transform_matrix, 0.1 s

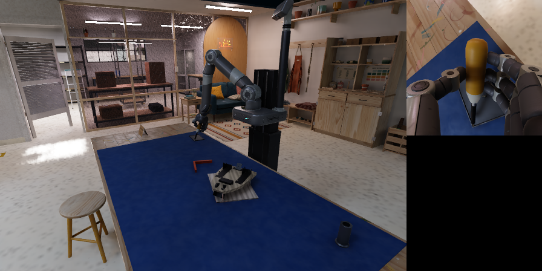R 197 -515 96, -12 -64 -76, -75 55 -35, 28, tips 0 -24 174, 30 27 178, 0 27 178, -30 27 178. Base. Camera 1134 1188 690, -47 -82 -33, -86 50 -2
matrix: -0.645 -0.755 -0.117 0.197 -0.534 0.555 -0.638 -0.515 0.547 -0.350 -0.761 0.096; gripper: 0.028; thumb: 0.000 -0.024 0.174; index: 0.030 0.027 0.178; middle: 0.000 0.027 0.178; ring: -0.030 0.027 0.178
base: 0.000 0.000 0.000

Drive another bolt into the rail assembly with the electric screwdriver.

matrix: -0.646 -0.754 -0.116 0.189 -0.534 0.555 -0.638 -0.521 0.545 -0.350 -0.762 0.100; gripper: 0.014; thumb: 0.000 0.000 0.163; index: 0.030 0.013 0.174; middle: 0.000 0.013 0.173; ring: -0.030 0.013 0.173
